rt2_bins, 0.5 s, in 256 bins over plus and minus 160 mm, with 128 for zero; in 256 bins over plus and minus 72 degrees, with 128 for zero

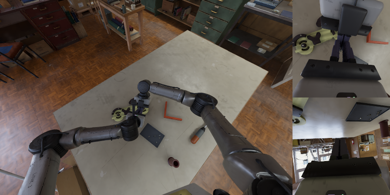R 440 -39 126, -61 35 -71, -50 -87 0, 2. L 425 -29 156, 62 -35 -71, -50 -87 -1, 13. Base. Head -16 62. Camera 222 -18 733, 45 -13 -88, -27 -96 0

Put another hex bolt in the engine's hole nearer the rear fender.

0 128 128 128 128 128 128 255 128 128 128 128 128 128 255 128 128 128 128 128
